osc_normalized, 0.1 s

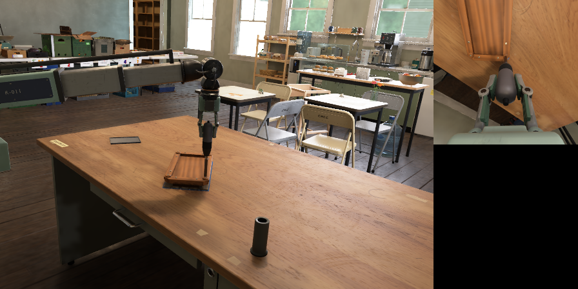R 718 -409 218, 0 0 -100, 74 -67 0, 34. Base. Camera -147 -1303 578, 68 66 -31, 71 -70 6

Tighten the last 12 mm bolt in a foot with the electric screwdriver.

[0.000, 0.000, 0.000, 0.000, 0.000, 0.000, 0.49, 0.000, 0.000, 0.000]
